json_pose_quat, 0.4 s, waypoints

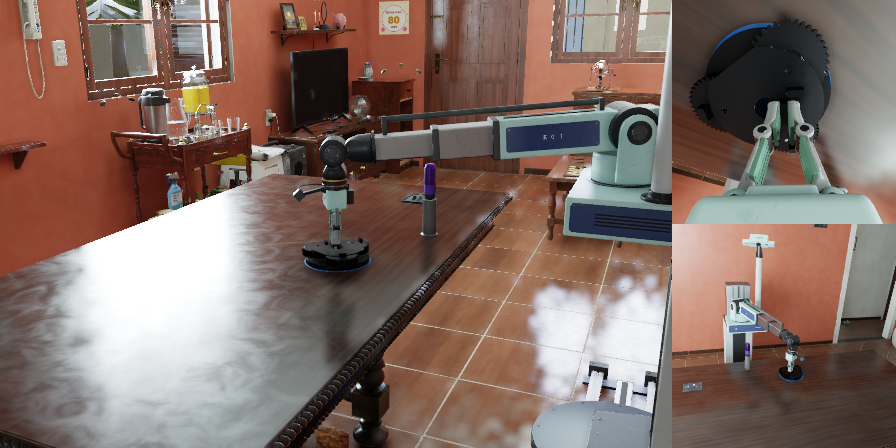R 707 254 56, 1 0 -100, 58 -81 0, 8. Base. Camera -27 1755 578, 42 -86 -28, -90 -43 -2
{"arm": {"position": [0.707, 0.254, 0.056], "rotation": [0.000, 0.952, 0.306, 0.003], "gripper": 0.008}, "base": [0.000, 0.000, 0.000]}

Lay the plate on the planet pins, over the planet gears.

{"arm": {"position": [0.706, 0.253, 0.052], "rotation": [0.001, 0.952, 0.306, 0.003], "gripper": 0.024}, "base": [0.000, 0.000, 0.001]}
